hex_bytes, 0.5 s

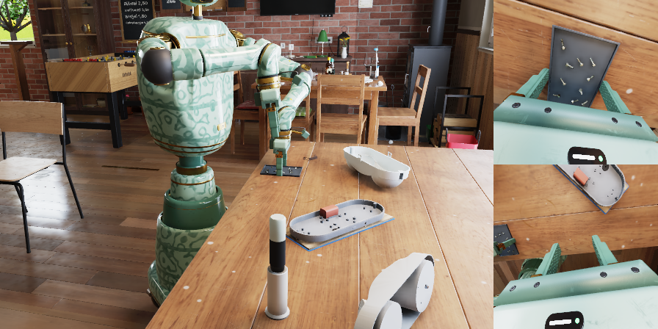R 76 296 1166, 13 99 -7, -12 -6 -99, 60. L 122 528 1504, -1 100 0, -24 0 -97, 96. Base. Camera 542, -1 32 95, 100 2 0

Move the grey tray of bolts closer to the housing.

8008008008008008007447F87FF8197FE7FD7E3007800800800
